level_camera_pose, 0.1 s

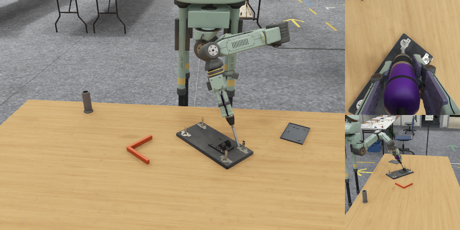R 217 632 1138, 30 88 -37, -28 -29 -91, 36. Base. Camera 788, 0 50 87, 100 1 0
R554658534530588463472471409036 B500500500

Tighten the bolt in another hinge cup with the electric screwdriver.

R554656534530588463472471409020
